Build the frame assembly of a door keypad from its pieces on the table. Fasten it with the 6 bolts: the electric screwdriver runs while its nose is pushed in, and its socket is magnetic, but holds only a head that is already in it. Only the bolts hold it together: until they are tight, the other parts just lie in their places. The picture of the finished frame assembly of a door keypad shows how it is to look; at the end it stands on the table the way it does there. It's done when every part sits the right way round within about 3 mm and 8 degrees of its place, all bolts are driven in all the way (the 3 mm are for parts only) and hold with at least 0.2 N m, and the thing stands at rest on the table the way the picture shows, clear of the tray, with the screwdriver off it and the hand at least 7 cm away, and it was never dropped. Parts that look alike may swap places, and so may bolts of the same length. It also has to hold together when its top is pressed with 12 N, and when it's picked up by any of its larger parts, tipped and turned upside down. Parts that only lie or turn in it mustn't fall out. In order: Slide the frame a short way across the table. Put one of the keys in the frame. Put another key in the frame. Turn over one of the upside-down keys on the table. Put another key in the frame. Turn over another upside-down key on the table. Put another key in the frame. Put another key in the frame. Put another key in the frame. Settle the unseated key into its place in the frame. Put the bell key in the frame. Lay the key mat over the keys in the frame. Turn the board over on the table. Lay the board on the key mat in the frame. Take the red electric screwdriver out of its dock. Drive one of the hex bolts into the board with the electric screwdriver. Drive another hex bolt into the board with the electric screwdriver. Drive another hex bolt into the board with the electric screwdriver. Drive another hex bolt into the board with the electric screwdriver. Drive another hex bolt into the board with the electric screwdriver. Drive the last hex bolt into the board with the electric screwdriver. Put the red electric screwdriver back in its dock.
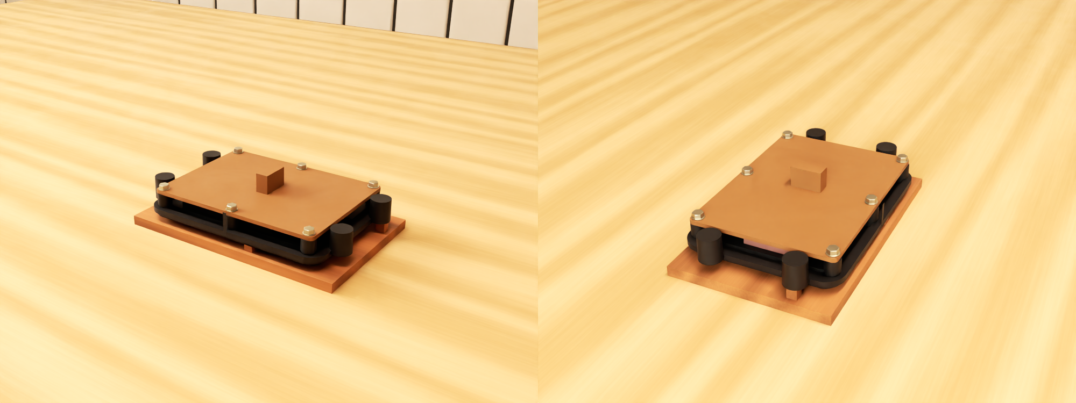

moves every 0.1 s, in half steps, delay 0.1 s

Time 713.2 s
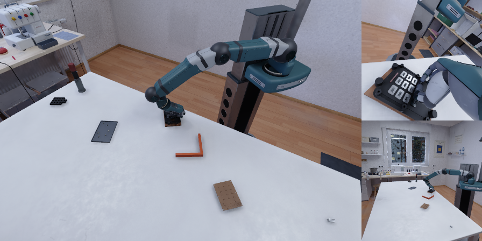C545 R500690447499599515600500506003t518533607i518559608m507543569e548597454

hold
R499500502
hold
R497500501
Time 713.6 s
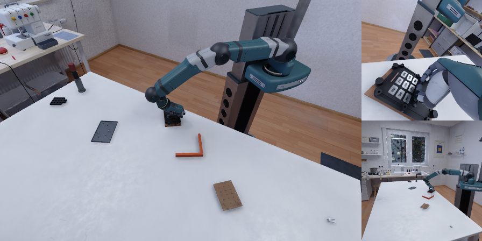C545 R500690447499599515600500506003t518533607i518559608m507543569e548598454

R498502499
hold
hold
R501500498
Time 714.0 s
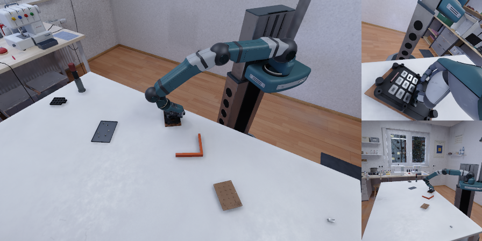C545 R500691447499599515600500506003t518533606i518559608m507543569e548598454

hold
R503502499i501496499
hold
R502500501
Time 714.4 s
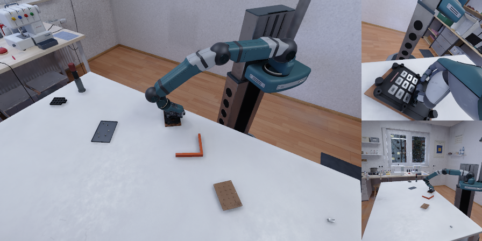C545 R500691447499599515600500506003t518533606i518559608m507543569e548598454

Rt500501499i500497498
Ri500499499
R500502500t500499500i500501500
Rt500496501i500503500
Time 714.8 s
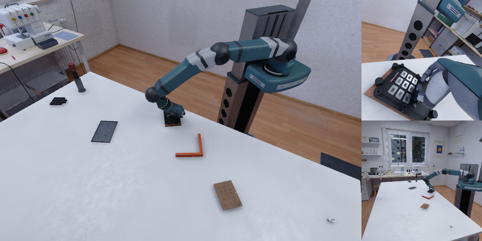C545 R500690447499599515600500506003t518533606i518559608m507543569e548597454

Rt500494502i500505500
hold
Rt500496501
Rt500497500
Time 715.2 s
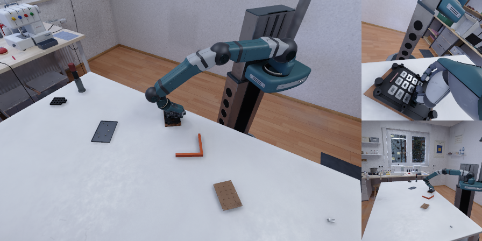C545 R500690447499599515600500506010t518529607i518564608m507543569e548598454

Rt499497500
Rt499497500
hold
Rt500497501
Rt500498501
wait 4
R500500500t500504500i500494499m500500506
R498498499
R497496498t500504500
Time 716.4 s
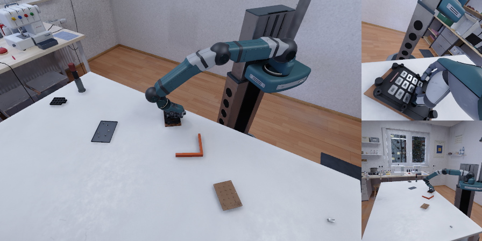C545 R500690447499599515600500506011t517527606i518563608m507543570e548598454

Rt500504500i500497500
hold
Rt500504500i500498500
Rt500504500
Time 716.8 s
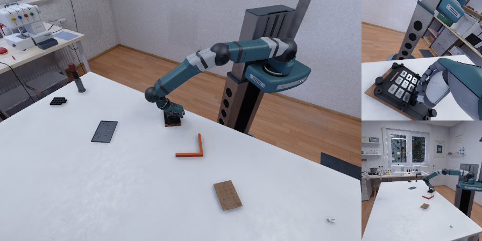C545 R500690446499599515600500506003t517532606i518557608m507543574e548598453

R500502500
R500504500t500503500
Rt500500499i500498499m500500499
Rt500500499i500497499m500500497
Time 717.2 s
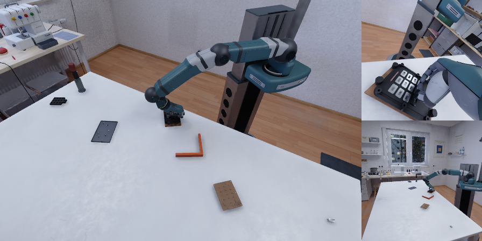C545 R500690446499599515600500506000t518536606i519556608m507543574e548599453

Rt500500499
Rt500501499m500500497
Rt500501501i499502501m499500502
Rt500501501
Ri500502501m500500502
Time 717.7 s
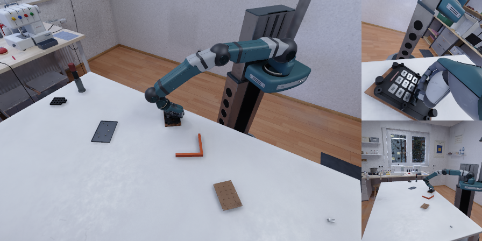C545 R500691446499599515600500506000t517537605i519554607m507543571e548599453

Rm500500501
hold
hold
hold
hold
hold
hold
hold
Ri499501500
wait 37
R500498500t500495500i499505500
R500484500
R500470500502502501500t500494500i499506500
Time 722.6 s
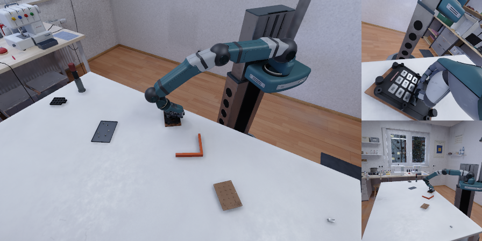C545 R500690446499599515600500506000t517537606i518557608m506543574e548599453

R499472502504508505500t500494500i499505500
R494480501508514510500
R494484501512522515500
R494484501514526519500
